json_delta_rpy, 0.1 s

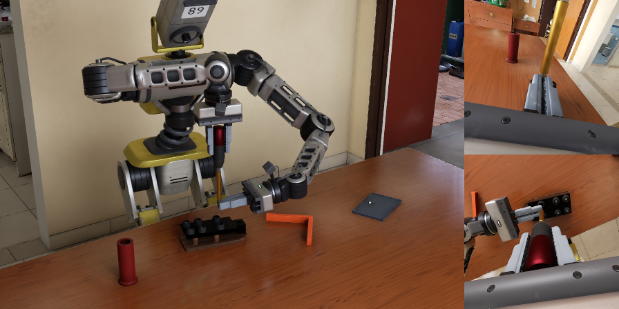R 456 -50 275, 0 0 -100, -11 -99 0, 32. L 454 -40 114, -11 -99 -11, -99 11 0, 4. Base. Camera 1903 -668 916, -84 38 -39, 41 91 0

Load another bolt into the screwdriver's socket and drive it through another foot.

{"right": {"position": {"x": -0.3, "y": 0.1, "z": -2.1}, "grip": 0.20}, "left": {"grip": 0.05}}
